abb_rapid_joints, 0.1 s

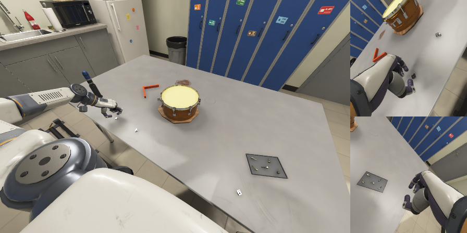R joints 93 83 -71 122 85 -75 25, 471 -338 264, 1 -1 -100, 97 26 1, 11, tips 17 29 107, 17 66 108, 7 43 74, -10 40 66, -21 39 60. L joints 85 108 -109 86 133 -49 -75, 331 620 24, 0 -1 -100, -86 50 0, 14, tips 18 -26 107, 18 -68 108, 6 -43 74, -10 -40 66, -22 -39 60. Torso joints 606. Base. Head 32 48. Camera 117 43 556, 57 36 -74, 54 -84 0
T_ROB_R: MoveAbsJ [92.9,83.0,-71.3,121.9,85.4,-74.5,25.3], vmax, fine, tool0;
T_ROB_R: g_MoveTo 10.8;
T_ROB_R: Set_thumb [17.3,28.6,106.5];
T_ROB_R: Set_index [17.4,65.7,108.1];
T_ROB_R: Set_middle [6.5,43.0,73.8];
T_ROB_R: Set_ring [-9.7,40.0,65.8];
T_ROB_R: Set_little [-21.0,39.0,59.5];
T_ROB_L: MoveAbsJ [85.2,107.5,-109.3,85.9,132.9,-49.3,-74.7], vmax, fine, tool0;
T_ROB_L: g_MoveTo 14.3;
T_ROB_L: Set_thumb [17.6,-26.1,106.6];
T_ROB_L: Set_index [17.5,-67.8,108.0];
T_ROB_L: Set_middle [6.2,-43.1,73.8];
T_ROB_L: Set_ring [-10.1,-40.5,65.9];
T_ROB_L: Set_little [-21.7,-39.3,59.8];
Set_torso [605.9];
Set_base [0.0,0.0,0.0];
Set_head [32.4,47.6];

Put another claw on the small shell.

T_ROB_R: MoveAbsJ [92.9,83.1,-71.3,121.9,85.4,-74.5,25.3], vmax, fine, tool0;
T_ROB_R: g_MoveTo 10.9;
T_ROB_R: Set_thumb [17.3,28.3,106.4];
T_ROB_R: Set_index [17.5,65.3,108.1];
T_ROB_R: Set_middle [6.5,43.2,73.6];
T_ROB_R: Set_ring [-9.8,40.2,65.4];
T_ROB_R: Set_little [-20.8,39.0,59.5];
T_ROB_L: MoveAbsJ [85.6,106.6,-112.0,85.0,134.6,-47.5,-76.8], vmax, fine, tool0;
T_ROB_L: g_MoveTo 14.4;
T_ROB_L: Set_thumb [16.8,-26.3,105.8];
T_ROB_L: Set_index [17.2,-67.5,107.6];
T_ROB_L: Set_middle [6.2,-43.1,74.0];
T_ROB_L: Set_ring [-10.2,-40.6,65.8];
T_ROB_L: Set_little [-21.2,-39.4,59.9];
Set_base [0.0,0.2,0.0];
